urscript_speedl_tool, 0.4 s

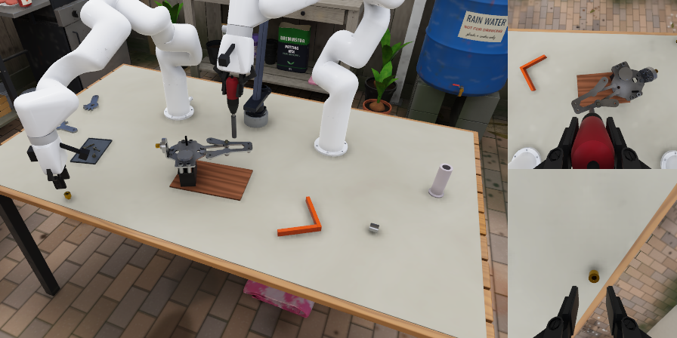R -598 796 919, 1 100 0, 14 0 -99, 37. L -62 562 1066, -14 93 -35, -94 -1 35, 36. Camera 881, 0 64 77, 100 0 0

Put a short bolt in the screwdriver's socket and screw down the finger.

speedl(in_tool([0.000, 0.000, 0.000, 0.00, 0.00, 0.00]), a=5) # right
rq_move(149) # right
speedl(in_tool([0.032, 0.049, 0.016, 0.00, 0.00, 0.00]), a=5) # left
rq_move(255) # left
